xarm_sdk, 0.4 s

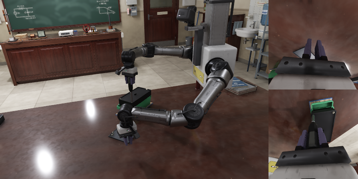R 572 58 271, 0 0 -100, 80 -61 0, 29. L 614 447 88, 0 2 -100, 96 28 1, 14. Base. Camera 592 1327 779, -3 -91 -41, -100 6 -6
right.set_servo_cartesian([572.2, 57.6, 270.6, -179.9, 0.2, 52.7])
right.set_gripper_position(263)
left.set_servo_cartesian([613.6, 446.6, 87.6, 179.6, -0.8, 106.3])
left.set_gripper_position(131)
base.move(0.0, 0.0, 0.0)

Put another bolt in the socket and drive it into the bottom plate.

right.set_servo_cartesian([571.5, 57.5, 262.3, -179.9, 0.1, 52.7])
right.set_gripper_position(3)
left.set_servo_cartesian([613.3, 446.5, 87.5, 179.6, -0.8, 106.3])
base.move(0.0, 0.1, 0.0)
